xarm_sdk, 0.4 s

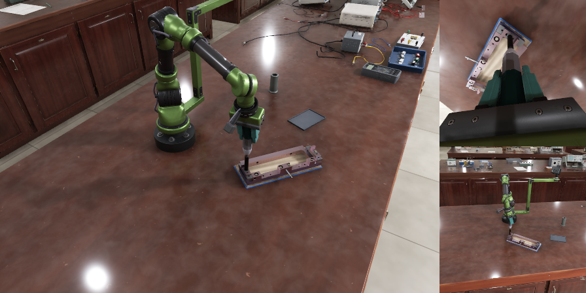R 364 -49 953, -4 26 -96, -99 -12 1, 34. Camera 727 -774 1572, -42 65 -63, 85 53 -2
arm.set_servo_cartesian([363.8, -48.9, 953.4, 179.7, 15.2, -83.1])
arm.set_gripper_position(305)

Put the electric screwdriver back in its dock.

arm.set_servo_cartesian([381.7, -16.8, 1005.8, 180.2, 15.0, -85.1])
arm.set_gripper_position(4)
